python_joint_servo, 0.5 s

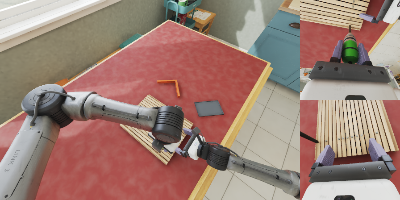R joints 33 60 -74 125 14 -24 -141, 403 -150 48, 54 66 -53, 78 -63 0, 94. L joints 83 11 -89 117 84 -93 66, 352 -48 197, -1 0 -100, -64 -77 0, 37. Torso joints 385. Base. Head 0 58. Camera 229 0 681, 54 0 -84, 0 -100 0
right.servo_j([0.570, 1.042, -1.297, 2.187, 0.246, -0.425, -2.463])
right.gripper.move(0.094)
left.servo_j([1.451, 0.189, -1.557, 2.038, 1.466, -1.615, 1.156])
left.gripper.move(0.037)
torso.move(0.385)
base.move(0.000, 0.000, 0.000)
head.move(-0.004, 1.006)

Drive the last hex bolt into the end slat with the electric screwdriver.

right.servo_j([0.570, 1.041, -1.298, 2.187, 0.247, -0.427, -2.463])
left.servo_j([1.451, 0.189, -1.559, 2.041, 1.458, -1.615, 1.160])
left.gripper.move(0.028)
head.move(-0.007, 1.006)
